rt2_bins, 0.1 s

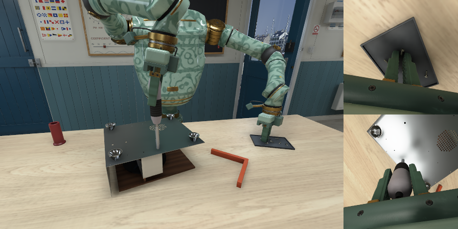R 572 -111 256, -5 -19 -98, -97 24 0, 31. L 422 366 15, -1 0 -100, -50 87 0, 9. Base. Camera 980 -120 364, -93 13 -35, 14 99 -1

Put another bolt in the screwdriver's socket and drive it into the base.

0 128 128 128 128 128 128 206 128 128 128 128 128 128 241 128 128 128
